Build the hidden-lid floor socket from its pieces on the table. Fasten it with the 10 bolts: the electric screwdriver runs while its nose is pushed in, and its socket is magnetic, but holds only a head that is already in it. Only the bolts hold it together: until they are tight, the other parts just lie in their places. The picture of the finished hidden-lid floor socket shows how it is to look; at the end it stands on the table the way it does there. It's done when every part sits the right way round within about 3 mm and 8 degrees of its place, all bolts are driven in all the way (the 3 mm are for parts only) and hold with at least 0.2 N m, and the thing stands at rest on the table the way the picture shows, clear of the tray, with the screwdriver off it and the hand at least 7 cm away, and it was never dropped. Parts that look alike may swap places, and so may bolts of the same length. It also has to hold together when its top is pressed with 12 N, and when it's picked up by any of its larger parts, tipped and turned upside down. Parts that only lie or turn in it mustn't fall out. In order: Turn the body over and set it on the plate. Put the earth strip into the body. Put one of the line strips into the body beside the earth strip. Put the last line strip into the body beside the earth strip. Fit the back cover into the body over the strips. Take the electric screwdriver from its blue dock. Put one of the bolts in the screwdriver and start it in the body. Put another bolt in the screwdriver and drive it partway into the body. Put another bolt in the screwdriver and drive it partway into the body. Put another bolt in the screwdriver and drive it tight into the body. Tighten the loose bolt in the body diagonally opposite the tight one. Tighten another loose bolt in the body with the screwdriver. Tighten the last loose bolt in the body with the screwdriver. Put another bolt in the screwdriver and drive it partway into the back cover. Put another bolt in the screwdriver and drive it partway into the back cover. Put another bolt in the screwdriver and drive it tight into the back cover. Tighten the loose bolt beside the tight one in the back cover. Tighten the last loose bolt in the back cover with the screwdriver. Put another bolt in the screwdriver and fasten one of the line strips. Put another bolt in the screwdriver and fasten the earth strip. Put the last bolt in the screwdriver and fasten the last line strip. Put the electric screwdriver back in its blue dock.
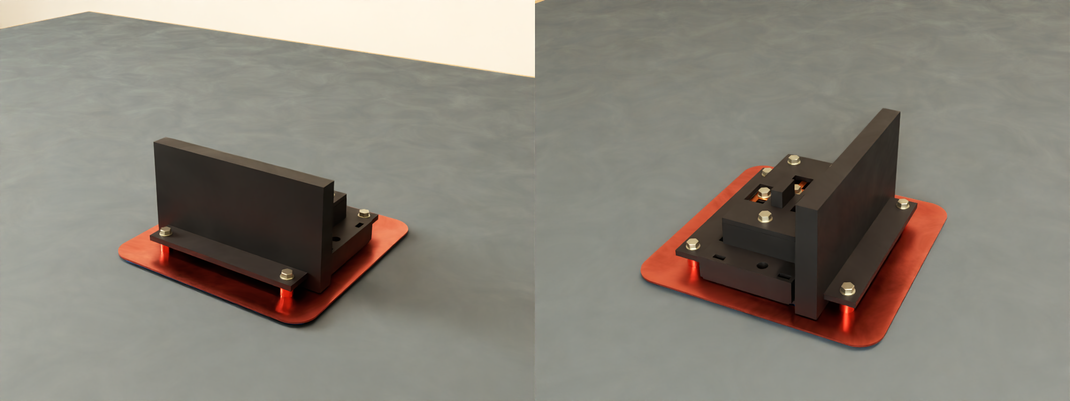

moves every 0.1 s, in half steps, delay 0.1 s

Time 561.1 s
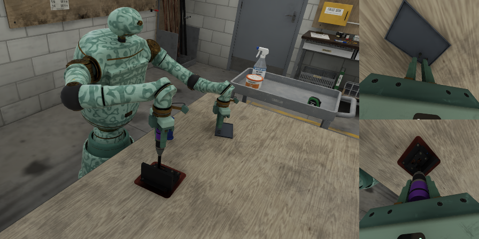C531 R493650462501600501550501414035e423602455 L569687561500600499526499403014e534650624

hold
hold
hold
hold
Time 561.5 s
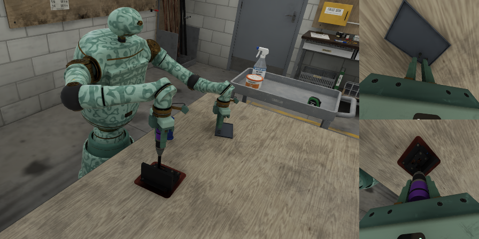C531 R493651462501600501550501414035e423602455 L569687561500600499526499403014e534650624

R498512500
hold
R498512500
hold
